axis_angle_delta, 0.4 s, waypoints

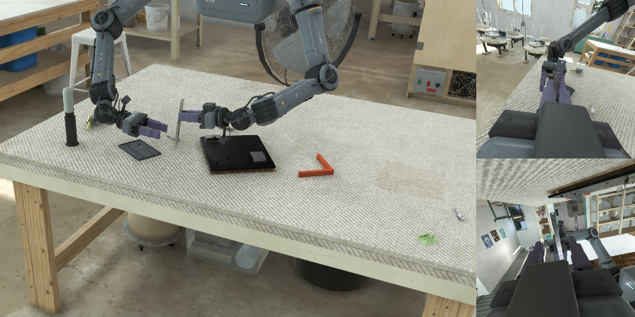R 439 -72 888, -13 98 -13, -99 -14 1, 51. L 426 11 959, 14 -98 -12, -99 -14 0, 11. Base. Camera 1907 848 1663, -82 -35 -45, -42 91 6

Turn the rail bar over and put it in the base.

right position: -0.1 0.5 0.0; rotation: -0.76 -0.06 -0.65 0.2
left position: 0.3 -0.3 0.0; rotation: 0.76 0.59 -0.29 0.2; gripper: 0.0
base: 0.1 0.0 0.0
